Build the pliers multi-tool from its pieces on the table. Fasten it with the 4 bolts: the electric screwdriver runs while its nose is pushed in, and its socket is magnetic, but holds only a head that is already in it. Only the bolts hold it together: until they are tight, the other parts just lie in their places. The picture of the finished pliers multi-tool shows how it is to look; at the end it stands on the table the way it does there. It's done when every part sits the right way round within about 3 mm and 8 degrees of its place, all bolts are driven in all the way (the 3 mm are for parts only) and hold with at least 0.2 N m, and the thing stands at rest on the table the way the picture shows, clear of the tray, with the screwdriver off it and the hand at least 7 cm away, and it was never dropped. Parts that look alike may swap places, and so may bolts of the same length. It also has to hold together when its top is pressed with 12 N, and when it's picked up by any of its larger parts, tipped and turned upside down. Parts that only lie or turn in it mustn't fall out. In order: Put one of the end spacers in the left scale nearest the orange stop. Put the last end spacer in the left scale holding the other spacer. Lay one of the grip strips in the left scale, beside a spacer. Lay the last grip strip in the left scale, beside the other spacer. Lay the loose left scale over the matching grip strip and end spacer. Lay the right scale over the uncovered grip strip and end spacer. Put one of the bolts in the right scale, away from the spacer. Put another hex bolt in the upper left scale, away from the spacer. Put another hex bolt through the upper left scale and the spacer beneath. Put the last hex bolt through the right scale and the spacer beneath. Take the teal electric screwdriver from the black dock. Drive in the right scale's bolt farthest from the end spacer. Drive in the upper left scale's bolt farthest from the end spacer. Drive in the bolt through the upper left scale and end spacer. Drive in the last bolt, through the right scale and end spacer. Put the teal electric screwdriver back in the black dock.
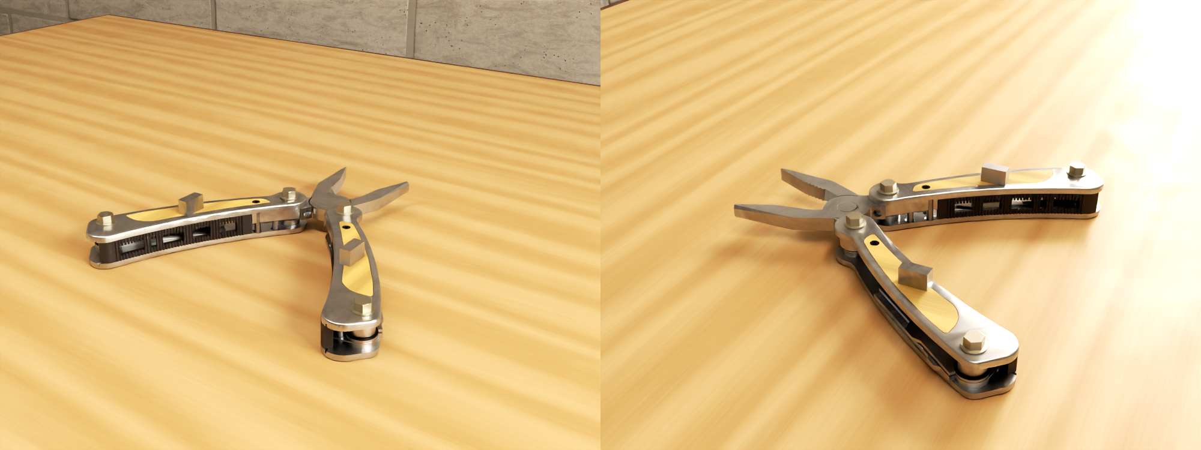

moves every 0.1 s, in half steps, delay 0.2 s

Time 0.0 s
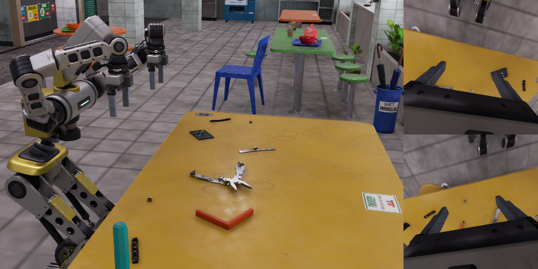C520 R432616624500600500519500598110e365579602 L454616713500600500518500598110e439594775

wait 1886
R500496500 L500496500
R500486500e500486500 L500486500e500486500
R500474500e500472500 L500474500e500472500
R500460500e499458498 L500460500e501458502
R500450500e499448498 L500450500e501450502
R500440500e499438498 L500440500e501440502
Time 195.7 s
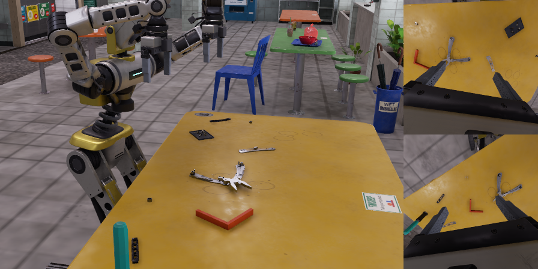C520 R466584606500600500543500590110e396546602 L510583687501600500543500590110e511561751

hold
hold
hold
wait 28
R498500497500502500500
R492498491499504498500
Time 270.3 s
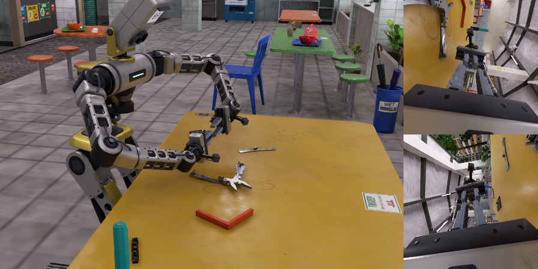C520 R509654675541486590515599509015e425641595 L511653680460514409485402491026e513609788

L493504481501502502500
L494504487
L497502495500500500500
hold
hold
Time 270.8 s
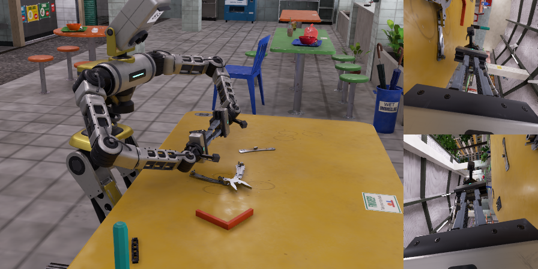C520 R509654675541486590515599509015e424640595 L509654675459514410486401491026e515610784

L499500498500500500474
hold
hold
hold
hold
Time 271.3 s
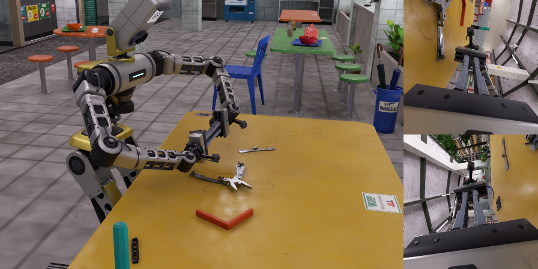C520 R509654674541486590514599509015e424640595 L509654675459514410485401491015e515610784

hold
hold
R501498502
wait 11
R501498502502500499515
hold
L499500498
hold
hold
hold
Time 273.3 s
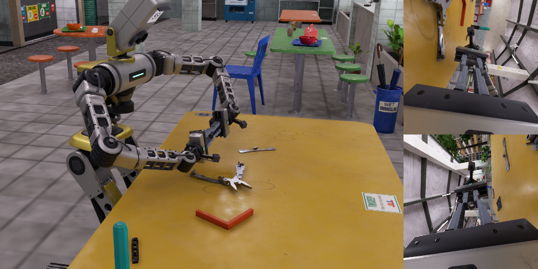C520 R509653674541485590515598510030e424641595 L509654675459515410485402491015e515610785

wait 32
R500502500
R496502493498500501500 L504496502502500499500
R489504483497500502500 L511490507508498497500
R478510464487500506500 L524486508522496493500
R467516452476500510500 L532482506534494490500
R457522442460500518500 L537482503546492487500
R450524439449500525500 L541486498554490485500
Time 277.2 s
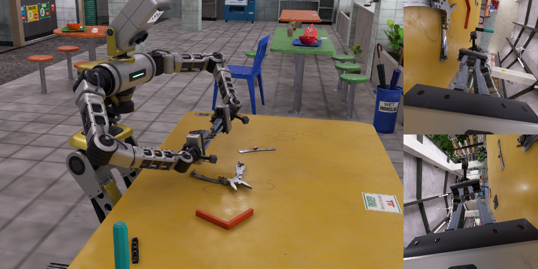C520 R505655668542496591511599500030e420635590 L513651676462529412482405477015e515601785

R449524438442500527500 L546496495560488483500e499384434
R451524441440498528500 L548508494562488482500e494398419
R454520446446498527500 L547522496560488483500e492416404
R460516452453500523500 L546534497560488483500e490434393
R470512464466500517500 L546546497560488483500e491460388
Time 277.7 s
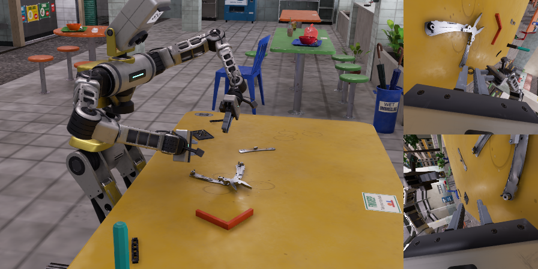C520 R492661652536548580489587452030e412608580 L525652675477574437474433430015e515573767

R482508478479500511500 L546556497559488482500e493486384
R492506491490498506500 L544566498558488483500e495514387
L540572501555488482500e499540397
L533572500545490486500e502556416
L523566500532492491500e505562440
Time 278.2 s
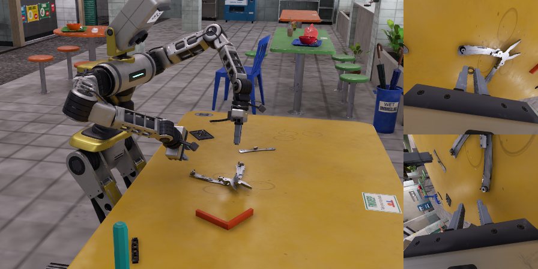C520 R488664647531565569482576437030e411599580 L537667675495599484476483404015e513572738

L513554501518496496500e509554469
L506540501508498497500e510542489
L500526500
L498516501e505518504
hold
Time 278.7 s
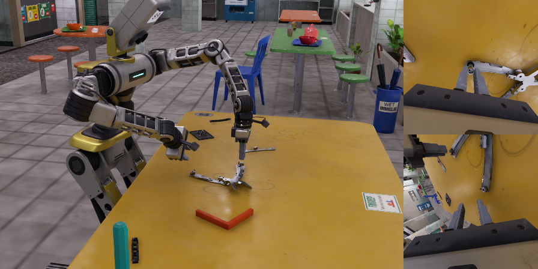C520 R488663647531565569482576437030e411599580 L541680675500600500480500402015e515585730

hold
R500498500
hold
hold
hold
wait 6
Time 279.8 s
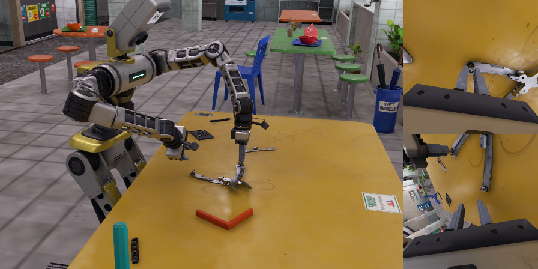C520 R488663647531565569482576437030e411599580 L541680675500600500480500402015e516586730

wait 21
L500502500
L500504500e505510504
L500506500
L503506501e506512506
L500506500
L500506500e506514506
L500506500
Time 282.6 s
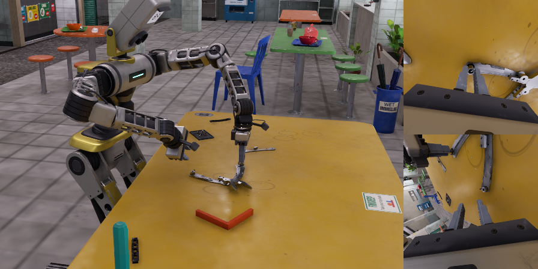C520 R488663647531565569482576437030e411599580 L541682675500600500480500402015e517588731

Le504512507
L500504500
hold
hold
hold
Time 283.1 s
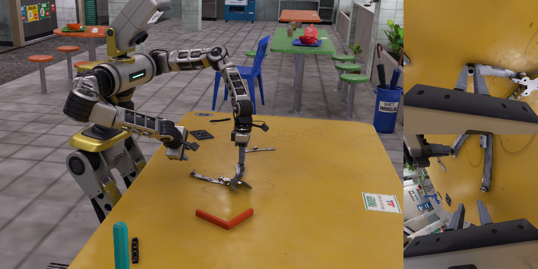C520 R488663647531565569482576437030e411599580 L541683675500600500480500402015e517590733

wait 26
L500504500e502508503
L500508500
L500510500e505516504
L500508500502500499500
L500506500
L500504500500500500515
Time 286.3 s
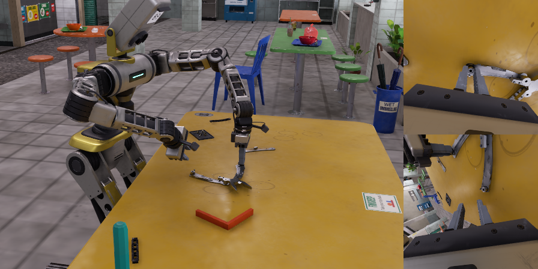C520 R488663647531565569482576437030e411599580 L541684675500600500480500402015e518593733

L500502500500500500512
hold
hold
hold
hold
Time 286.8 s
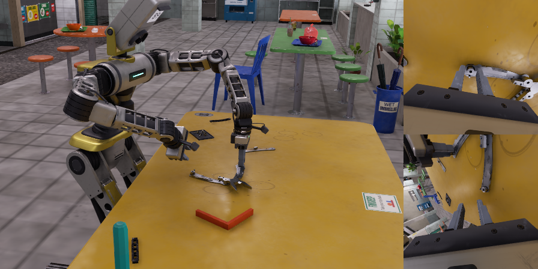C520 R488663647531565569482576437030e411599580 L541685675501600501480501402027e518593733

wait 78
L500496500e503506508
L500488500
L499476506e506496520
L497462514500498500500
L492460533500496500500
L487466555500494500500e507470564
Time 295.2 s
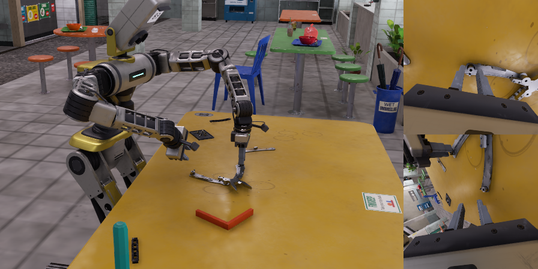C520 R488663647531565569482576437030e411598580 L540681676501600501480501402027e519592737

L486478580498490501500e509484589
L484490595498488501500
L482498603501488502500e499500607
L483502605501488502500
L483504605501486502500e486518610
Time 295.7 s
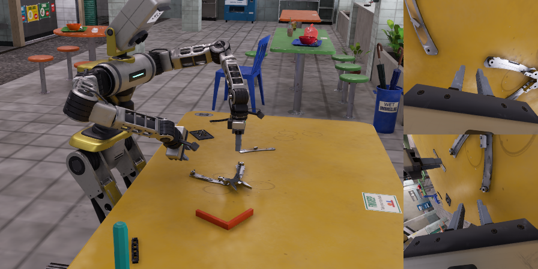C520 R488663647531565569482576437030e411599580 L537675695501600500488500401027e520587760

L482502603500486500500
L481502604501488502500e467528608
L481502604503488501500
L483502605502488499500
L484502602500488500500e440530599
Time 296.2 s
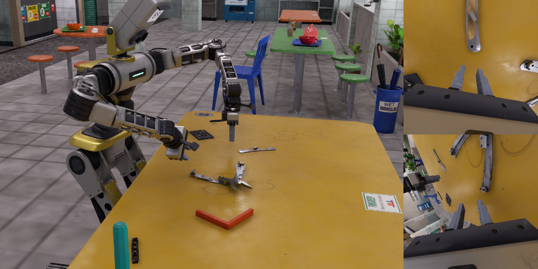C520 R488664647531565569482576437030e411599580 L532675723500600500500500400027e512592789

L482504603501488502500
L481504604501486502500
L479504603500488500500
L479502603500488500500
L481504604501488502500e403536561
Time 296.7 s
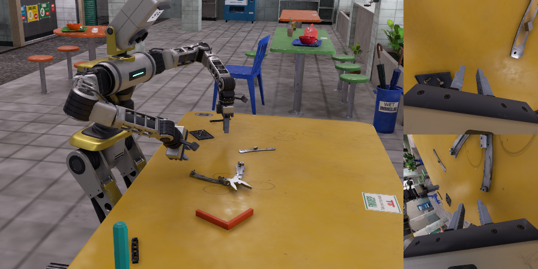C520 R488663647531565569482576437030e411598580 L527676750500600500512500401027e492600814

L482502603501488502500
L482502603503488501500
L481502604502486499500e403530530
L479502605500486500500
L481502604500488500500
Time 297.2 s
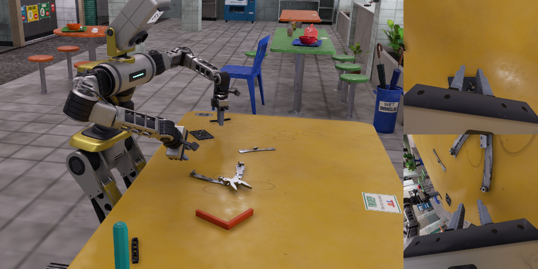C520 R488663647531565569482576437030e411599580 L522676778500600500522500403027e466608826

L481502604501488502500
L482502603501488502500e437514504
L482504596500488500500
L485506585502490499500
L490512563502492499500
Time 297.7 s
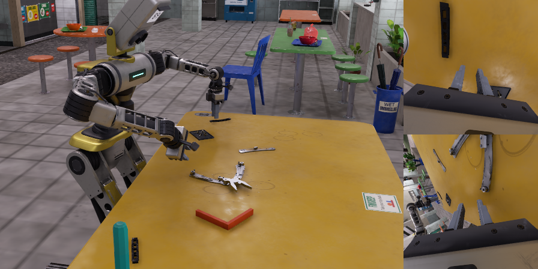C520 R488663647531565569482576437030e411599580 L516677806500600500534500406027e447613828

L495520541
L497520521501496502500e497508499
L498516508
L501512502500500500500
hold
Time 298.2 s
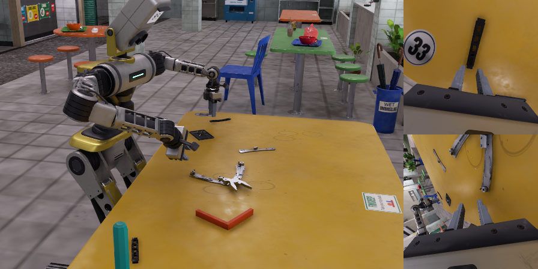C520 R488663647531565569482576437030e411599580 L514681818500600500539500408027e443614828

hold
hold
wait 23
L500502500
L500506500
L500514500
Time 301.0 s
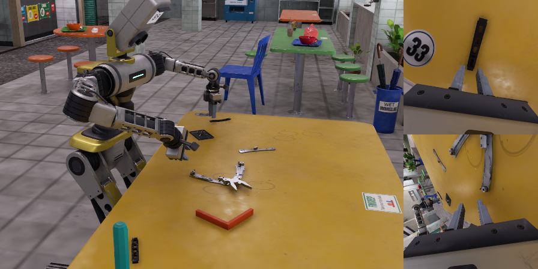C520 R488663647531565569482576437030e411599580 L514682818500600500539500408027e444614828

L500524500
L500526500
L500522500
L500514500
hold
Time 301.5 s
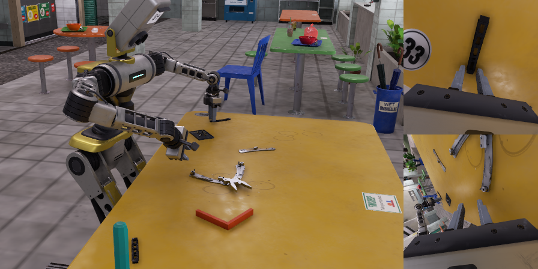C520 R488663647531565569482576437030e411599580 L514687818500600500539500408027e445614828

hold
L500500500500500500473
hold
hold
hold
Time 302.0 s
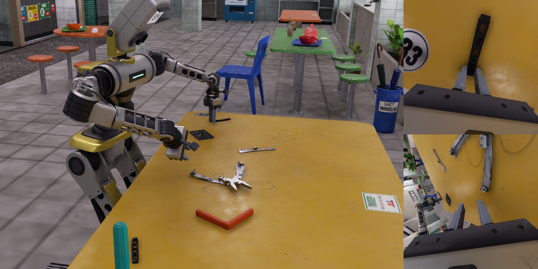C520 R488663647531565569482576437030e411599580 L514688818500600500539500408019e445613828

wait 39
L500494500
L499486498
L498470489497502499500e492504498
L497456476492504503500
L494452452484510505500
L486454426476514508500e502504499
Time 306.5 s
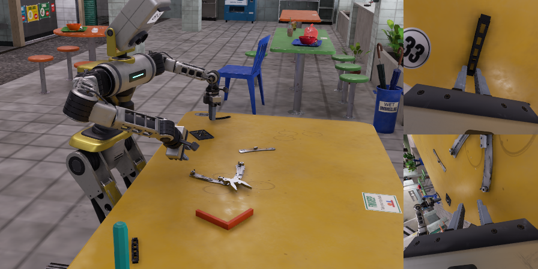C520 R488663647531565569482576437030e411599580 L514682816500600498538498407019e444614828

L484462406470518509500
L482470393464520511500e516508499
R503498508498502501500 L481474387463522512500
R506492520499502506503 L480472385463522512500e527508497
R512486542495504510500 L478472386463522512500
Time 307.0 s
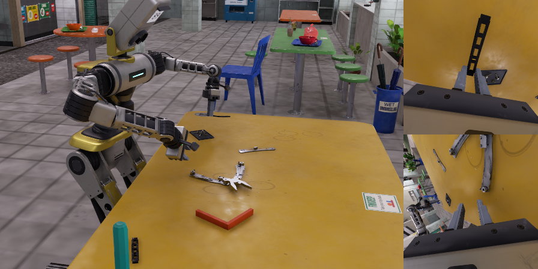C520 R488663647531565569481575437030e411598580 L510672791489595472523475406019e447615828

R519480561489506516493 L480474385461522510500e537504498
R526472578488508522500e596420544 L478474386461522510500
R529466588485510526497 L478472386461522513500
R528464593483510525500 L479470388461522513500
R527464592483512525500 L479472391461520510500e569462490
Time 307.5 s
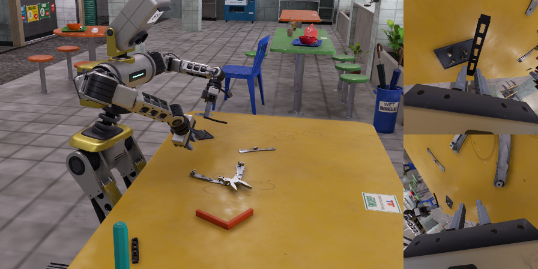C520 R493657665524576561466565432023e432581590 L504665761471579446508446416019e458614827

R527462592485512526500 L479470391461520510500
R528462593485512526496 L479470391463520512500e589456472
R528466589487510525500 L480470390463520512500
R524470584488508522500 L480472392461520510500e595474452
R518484569490506518500 L480474401466518510500
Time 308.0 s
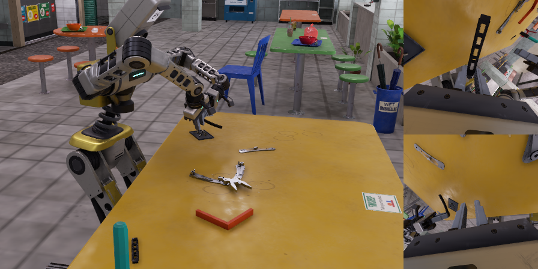C520 R501647689510588547446544429019e453563617 L498657732451553431500421439019e480604821

R512494554493506511500 L483474414470516509500e575496446
R507502531496504505500e519500533 L487480435475512506500
R503508512 L492490458483508503500e533504470
R502506503e508498505 L499496479
L500500493498500501500e502510499
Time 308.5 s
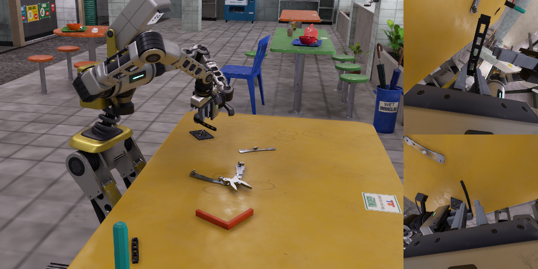C520 R503646701503591541439534429019e459564630 L494651712439532428499408460019e498601809

Re506492501
Le496510505
Re503494501
Le498510504
hold
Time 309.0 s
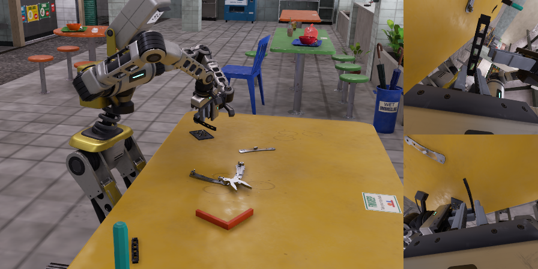C520 R503647701503591541439534429019e459564630 L494651711438531428499408461019e499602808

hold
hold
hold
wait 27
R499504503
R500510504
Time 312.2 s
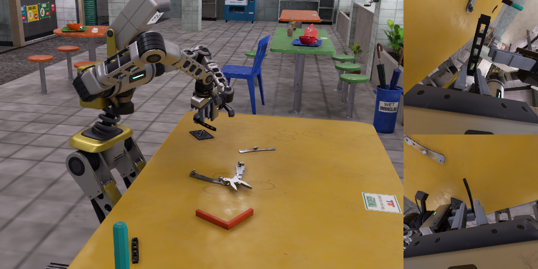C520 R503647701503591541439534429019e459564630 L494651711438531428499408461019e498602808

R498520508498500501500
R499528513
R499528513499500503500
R499520510499500503500
R499510506
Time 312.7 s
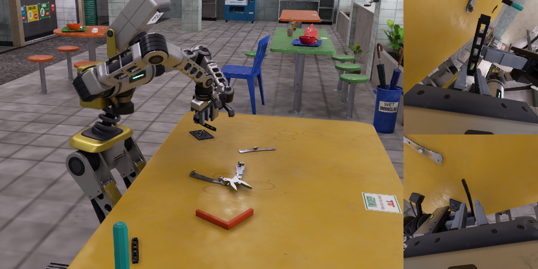C520 R503652703502591541439533428019e461566633 L494651711438531428499408461019e498602808

R499504503
hold
R500500500500500500481
hold
hold
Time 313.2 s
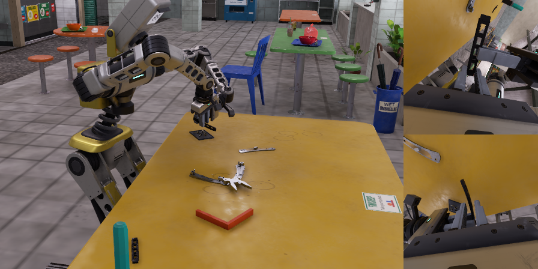C520 R503653704502592540438533428005e462567634 L494651711438531428499408461019e498602808

hold
hold
R500500500
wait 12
L500500500500500500515
L500500500500500500509
hold
hold
hold
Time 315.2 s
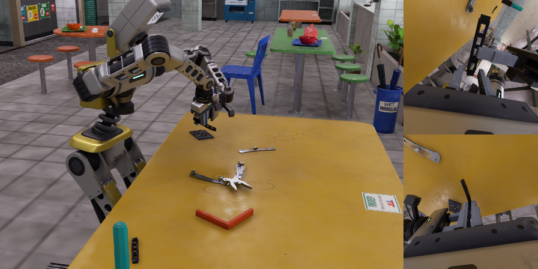C520 R503653704502592540439533428005e462567634 L494651711439531428499408461027e498602809

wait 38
R499500498 L501500502
R496504490498500501500 L503498505
R495510477496500500500 L510498508502500499500
R494518457493498500500 L522500512506500494500e496504505
R495526435488498500500 L535506514514500489500
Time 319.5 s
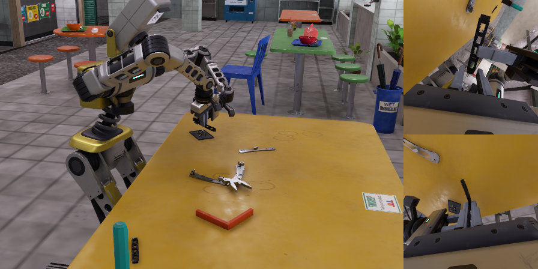C520 R502654702501592539438531428005e462567633 L495651712439532428499408460028e498602809

R497532417483498499500 L546518509523500481500
R501536407479498501500 L550528501531502474500
R505538402477498500500 L555540494537500469500
R507538401477500500500 L554546488540500466500
R504538401477498500500e496514472 L548542486536500468500
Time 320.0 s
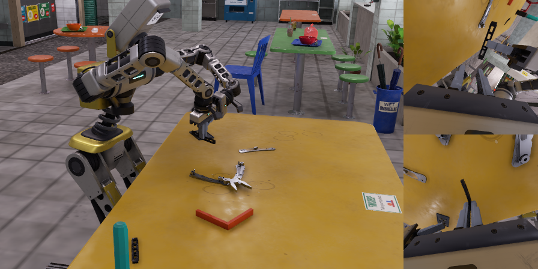C520 R502663680501597524440520423005e459567627 L507657713447558438483421441028e501599805

R503538404478498499500e497532454 L540532489529500475500e527488464
R505538410479500501500e496538453 L531522493520500483500
R504536424481500500500e498538463 L517514497511500488500
R503536444486498500500e501536471 L506506499
R502536461490500499500e503538479
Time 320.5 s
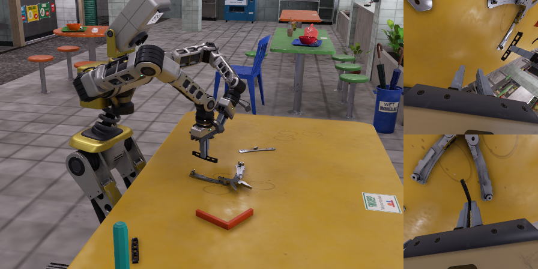C520 R504673656500600506441505420005e458574617 L516664711461580455468442425028e508595797

R502536480e504538483 L500500500
R500532493e505538485
R500520500e503528489
R500512500
R500506500
